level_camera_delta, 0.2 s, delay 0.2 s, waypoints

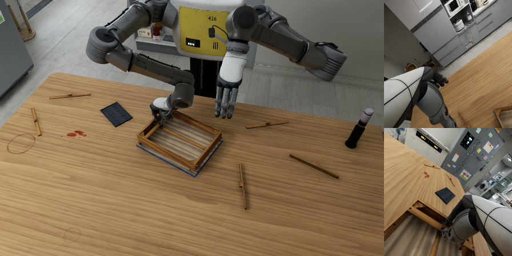R -149 973 954, -7 100 5, -81 -9 59, 0, tips 16 38 134, 18 60 136, 7 48 68, -11 47 60. L 94 637 714, 0 100 0, 26 0 97, 104, tips 9 10 133, 25 -112 135, 7 -113 135, -11 -113 131. Base. Camera 1816, -1 73 68, 100 1 0

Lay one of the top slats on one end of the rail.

R500500500500499500506t499496499i499506499m500500502r500499502 L500500500500500500500
